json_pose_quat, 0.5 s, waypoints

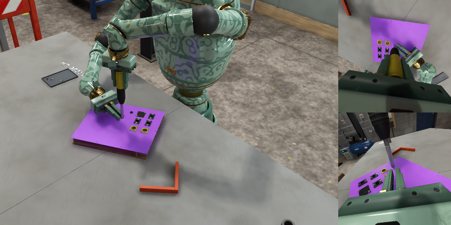R 492 49 83, 0 98 -20, 100 0 0, 8. L 493 68 248, -1 -1 -100, 41 -91 0, 30. Base. Camera 1139 922 972, -57 -53 -63, -71 71 4
{"right": {"position": [0.492, 0.049, 0.083], "rotation": [0.446, -0.548, -0.549, -0.446], "gripper": 0.008}, "left": {"position": [0.493, 0.068, 0.248], "rotation": [0.002, 0.978, 0.210, -0.007], "gripper": 0.030}, "base": [0.000, 0.000, 0.000]}

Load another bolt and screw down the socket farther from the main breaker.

{"right": {"position": [0.492, -0.031, 0.090], "rotation": [0.479, -0.648, -0.476, -0.353], "gripper": 0.009}, "left": {"position": [0.481, 0.076, 0.254], "gripper": 0.020}}
